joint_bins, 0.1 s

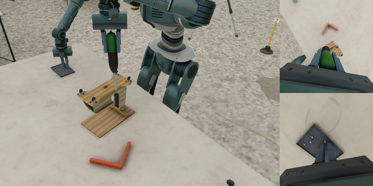R joints 82 56 -123 76 -84 51 138, 458 -419 29, -1 0 -100, -88 48 1, 11. L joints 111 43 -91 86 96 -106 97, 510 264 424, 7 12 -99, 82 -58 -1, 34. Torso joints 450. Base. Camera 899 927 800, -49 -64 -60, -79 61 0

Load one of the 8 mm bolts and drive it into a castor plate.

127 128 128 127 128 128 128 25 128 128 128 128 128 128 128 0 128 128 128 128
